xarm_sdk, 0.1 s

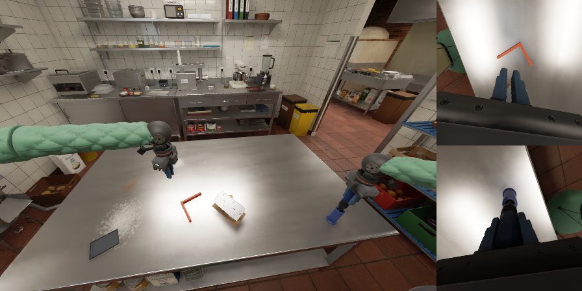R 473 -661 949, -1 0 -100, -97 25 0, 32. L 619 138 1063, 0 0 -100, 94 -34 0, 9. Camera 148 -15 1535, 81 -10 -58, -13 -99 0
right.set_servo_cartesian([472.5, -661.5, 949.1, 179.7, -0.1, -104.3])
right.set_gripper_position(248)
left.set_servo_cartesian([619.3, 137.8, 1063.4, 179.8, -0.1, 70.2])
left.set_gripper_position(71)

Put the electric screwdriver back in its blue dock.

right.set_servo_cartesian([472.6, -661.4, 948.7, 179.7, -0.2, -104.3])
right.set_gripper_position(167)
left.set_servo_cartesian([619.5, 137.7, 1063.2, 179.8, -0.1, 70.2])
left.set_gripper_position(74)
